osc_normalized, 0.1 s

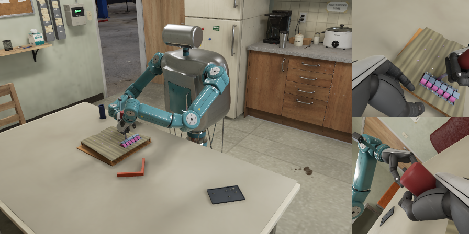R 433 -45 167, -49 87 -4, 87 49 -7, 0, tips 35 65 103, 20 39 66, 5 39 65. L 510 35 178, -66 -34 -68, -74 44 50, 14, tips 15 -26 124, 15 -68 125, 7 -44 74. Base. Camera 1214 1257 899, -58 -70 -43, -76 65 -3

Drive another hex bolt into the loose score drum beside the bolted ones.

[0.000, 0.007, 0.107, 0.000, 0.000, 0.000, 1.00, 0.000, 0.000, 0.000, 0.000, 0.000, 0.000, 0.000, 0.000, 0.000, 0.000, 0.000, 0.000, 0.000, 0.000, 0.000, 0.70, 0.000, 0.000, 0.000, 0.000, 0.000, 0.000, 0.000, 0.000, 0.000, 0.000, 0.000, 0.000]
